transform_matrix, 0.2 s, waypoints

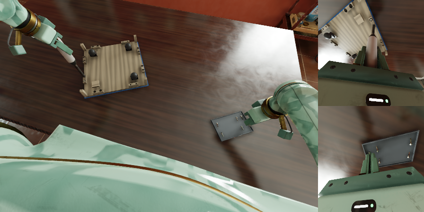R 420 -277 792, 0 0 -100, -55 84 0, 3. L 438 486 943, 31 -5 -95, 17 98 0, 30. Base. Camera 138 18 1321, 42 13 -90, 29 -96 0
right matrix: -0.838 -0.546 0.003 0.420 -0.546 0.838 0.003 -0.277 -0.005 0.001 -1.000 0.792; gripper: 0.003
left matrix: -0.934 0.175 0.311 0.438 0.168 0.985 -0.051 0.486 -0.315 0.005 -0.949 0.943; gripper: 0.030
base: 0.000 0.000 0.000

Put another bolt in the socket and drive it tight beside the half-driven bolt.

right matrix: -0.837 -0.546 0.004 0.420 -0.546 0.837 0.003 -0.277 -0.005 0.001 -1.000 0.792; gripper: 0.005
left matrix: -0.934 0.175 0.311 0.439 0.167 0.984 -0.054 0.487 -0.316 0.001 -0.949 0.943; gripper: 0.000
